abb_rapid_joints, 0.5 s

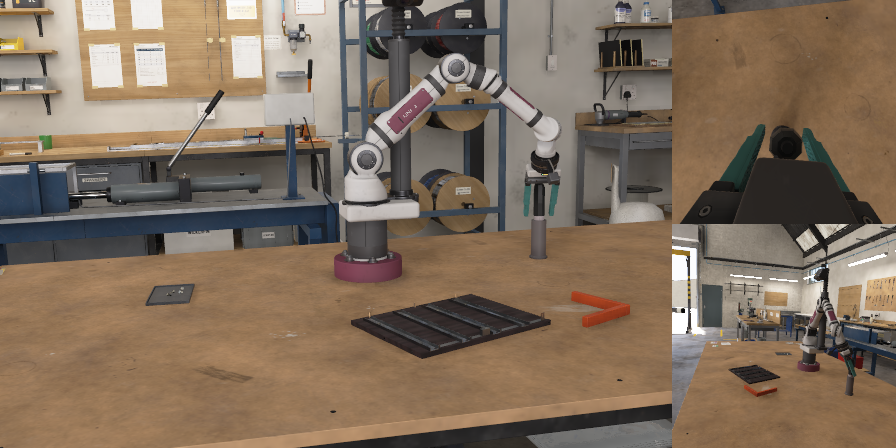R joints -83 40 89 16 60 -119, -44 478 125, -41 12 -90, 26 96 1, 54. Camera 1698 -378 447, -97 17 -18, 18 98 -3
MoveAbsJ [-82.9,40.4,88.8,16.2,60.4,-118.9], vmax, fine, tool0;
g_MoveTo 54.1;

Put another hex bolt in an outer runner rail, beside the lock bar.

MoveAbsJ [-78.0,35.2,87.9,10.7,69.2,-121.9], vmax, fine, tool0;
